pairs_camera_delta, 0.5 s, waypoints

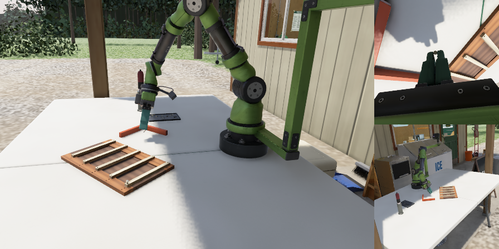R -161 7 970, -16 99 -3, 16 -1 -99, 6. Camera 382, 2 -94 -33

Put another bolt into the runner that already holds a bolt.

position x=+39 y=+45 z=-129 rotation rx=+5.7 ry=+23.5 rz=-22.7 grip=-6
